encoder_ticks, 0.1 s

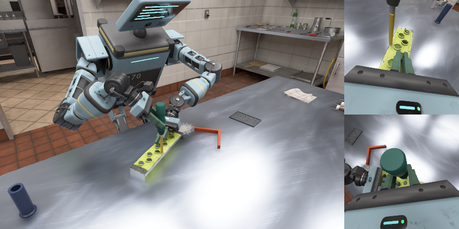R joints 81 38 -28 106 70 -83 -7, 599 -186 199, 45 55 -70, 77 -64 0, 29. L joints 109 11 -104 93 16 -26 -111, 543 -166 65, 44 -78 -45, -87 -50 0, 7. Torso joints 352. Base. Camera 1145 -542 601, -70 52 -49, 60 80 0
2968,2481,1729,3249,2844,1109,1966,29,3283,2172,866,3103,2236,1756,786,7,352,0,0,2048

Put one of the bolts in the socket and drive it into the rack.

2972,2479,1727,3246,2842,1105,1966,0,3285,2169,859,3098,2243,1756,785,9,352,0,0,2048
